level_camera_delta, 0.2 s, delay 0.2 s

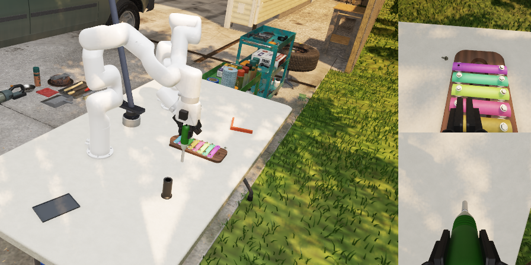R 38 772 1353, 0 100 1, 90 0 -43, 35. L 101 916 1637, 74 61 -28, -35 -1 -94, 3. Camera 1010, 6 49 87, 99 -12 0

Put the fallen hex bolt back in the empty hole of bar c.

R500499500500500500490 L590508493501432509509
